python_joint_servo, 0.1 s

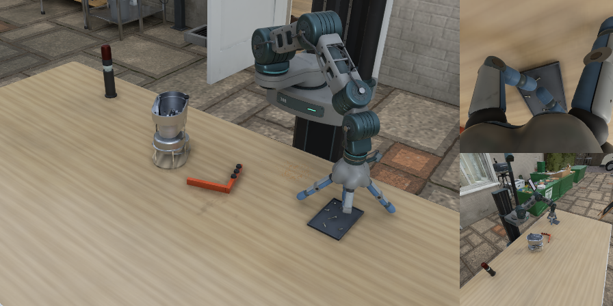R joints 16 -77 54 79 0 47 35, 448 363 11, 0 0 -100, 90 44 0, 6, tips 0 -13 128, 124 0 138, 0 12 128, -124 0 138. Torso joints 565. Base. Camera 1530 742 888, -68 -49 -54, -60 80 3
arm.servo_j([0.274, -1.336, 0.946, 1.372, 0.002, 0.826, 0.610])
arm.gripper.move(0.006)
arm.move_thumb(0.000, -0.013, 0.128)
arm.move_index(0.124, 0.000, 0.138)
arm.move_middle(0.000, 0.012, 0.128)
arm.move_ring(-0.124, 0.000, 0.138)
torso.move(0.565)
base.move(0.000, 0.000, 0.000)

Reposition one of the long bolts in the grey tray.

arm.servo_j([0.261, -1.333, 0.969, 1.366, 0.002, 0.807, 0.621])
arm.move_middle(0.000, 0.013, 0.128)
